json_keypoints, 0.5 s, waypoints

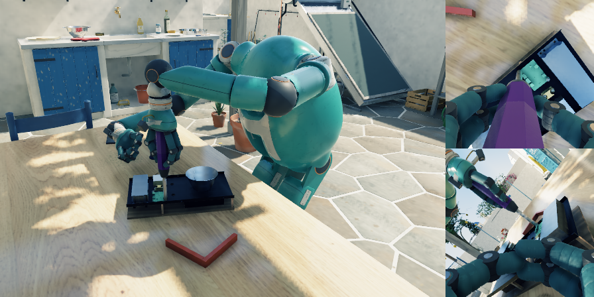R 574 -45 111, 0 100 2, 64 1 -77, 0, tips 0 -5 128, 12 5 129, -12 4 130. L 569 189 174, 2 2 -100, 44 -90 -1, 22, tips 0 19 145, 12 -21 146, -12 -19 146. Base. Camera 892 1031 590, -48 -78 -39, -86 52 1
{"right": {"points": [573.6, -164.9, 108.9, 567.4, -45.1, 118.8, 580.2, -44.8, 103.4], "thumb": [0.0, -4.9, 128.1], "index": [11.5, 4.6, 129.5], "middle": [-11.5, 4.3, 129.6]}, "left": {"points": [566.6, 186.8, 294.1, 577.9, 169.7, 174.0, 559.4, 207.6, 174.3], "thumb": [0.0, 19.3, 144.6], "index": [11.5, -20.9, 145.7], "middle": [-11.5, -19.1, 145.6]}, "base": [0.0, 0.0, 0.000]}

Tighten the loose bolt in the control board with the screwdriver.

{"right": {"points": [573.8, -164.8, 108.6, 567.6, -45.0, 118.4, 580.3, -44.7, 103.0], "thumb": [0.0, -3.4, 127.3], "index": [11.5, 3.4, 128.9], "middle": [-11.5, 3.4, 128.9]}, "left": {"points": [567.2, 186.6, 297.1, 574.5, 176.5, 177.0, 562.7, 200.9, 177.3], "thumb": [0.0, 2.4, 137.7], "index": [11.5, -6.4, 141.2], "middle": [-11.5, -7.1, 141.6]}}
